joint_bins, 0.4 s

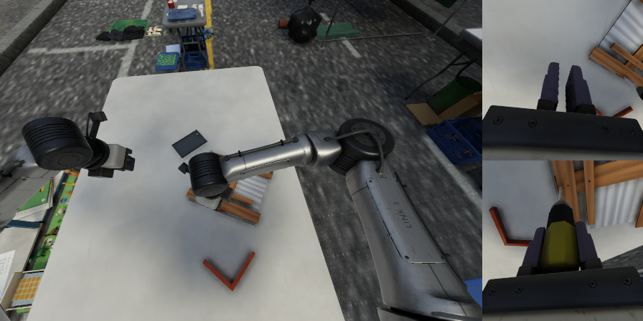R joints 86 7 -93 113 84 -88 38, 356 71 187, 0 0 -100, 93 -38 0, 32. L joints 53 65 -40 129 75 -103 53, 432 330 261, 26 1 -97, 0 -100 -1, 13. Torso joints 302. Base. Head 0 62. Camera 224 0 673, 47 0 -88, 0 -100 0

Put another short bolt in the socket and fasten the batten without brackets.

127 128 127 127 127 129 127 0 128 128 128 128 128 128 128 35 128 128 128 128 128 128
